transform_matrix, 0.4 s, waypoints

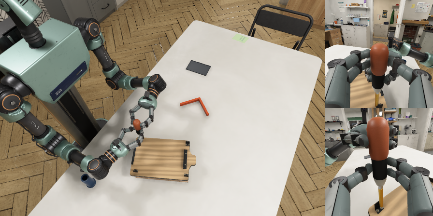R 496 -16 215, 19 98 0, 98 -19 -1, 23, tips 0 -19 145, 12 21 146, -12 21 146. L 499 -2 265, 16 -99 -6, -99 -16 1, 27, tips 0 23 145, 12 -21 146, -12 -21 146. Base. Camera 869 -334 1088, -32 46 -83, 86 51 -5
right matrix: 0.008 0.982 0.188 0.496 -0.004 -0.188 0.982 -0.016 1.000 -0.009 0.003 0.215; gripper: 0.023; thumb: 0.000 -0.019 0.145; index: 0.012 0.021 0.146; middle: -0.012 0.021 0.146
left matrix: 0.014 -0.987 0.158 0.499 -0.055 -0.159 -0.986 -0.002 0.998 0.005 -0.056 0.265; gripper: 0.027; thumb: 0.000 0.023 0.145; index: 0.012 -0.021 0.146; middle: -0.012 -0.021 0.146
base: 0.000 0.000 0.000

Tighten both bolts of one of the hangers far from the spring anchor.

right matrix: 0.008 0.983 0.185 0.496 -0.004 -0.185 0.983 -0.016 1.000 -0.009 0.003 0.211; gripper: 0.008; thumb: 0.000 0.011 0.128; index: 0.012 -0.005 0.135; middle: -0.012 -0.006 0.135
left matrix: 0.013 -0.988 0.156 0.499 -0.054 -0.156 -0.986 -0.002 0.998 0.004 -0.056 0.261; gripper: 0.012; thumb: 0.000 -0.008 0.130; index: 0.012 0.004 0.135; middle: -0.012 0.006 0.134
